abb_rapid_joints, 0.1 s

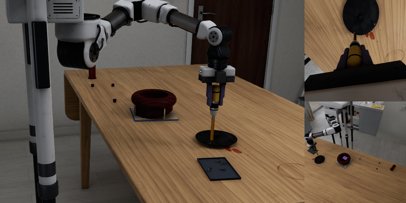R joints -50 109 96 114 75 77 -143, 688 -58 933, 0 0 -100, 99 -15 0, 29. Torso joints 631. Base. Camera 17 -1279 1347, 33 90 -29, 94 -33 3
MoveAbsJ [-49.5,108.9,95.6,113.8,74.5,77.5,-142.8], vmax, fine, tool0;
g_MoveTo 29.0;
Set_torso [631.3];
Set_base [0.0,0.0,0.0];

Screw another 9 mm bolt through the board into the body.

MoveAbsJ [-49.3,108.4,94.8,113.8,74.7,78.5,-143.2], vmax, fine, tool0;
g_MoveTo 16.9;
Set_base [0.0,0.1,0.0];
